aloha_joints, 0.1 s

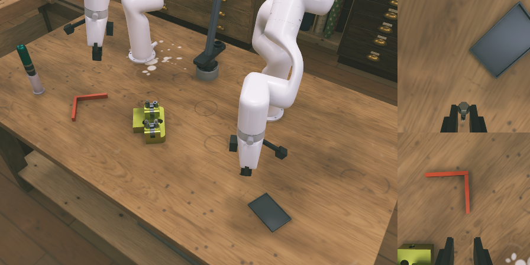R joints 53 -34 -27 146 -27 66 90, 376 -235 226, 12 -13 -98, -75 -67 0, 23. L joints 29 -5 -44 143 -9 40 107, 435 437 106, -1 3 -100, 90 43 1, 14. Camera 1063 694 947, -57 -39 -72, -57 82 1
[0.508, -0.092, -0.775, 2.504, -0.149, 0.706, 1.863, 0.15, 0.931, -0.598, -0.464, 2.542, -0.473, 1.150, 1.572, 0.26]

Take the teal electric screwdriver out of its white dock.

[0.532, -0.154, -0.687, 2.543, -0.309, 0.751, 1.946, 0.07, 0.886, -0.665, -0.552, 2.499, -0.488, 1.229, 1.444, 0.26]
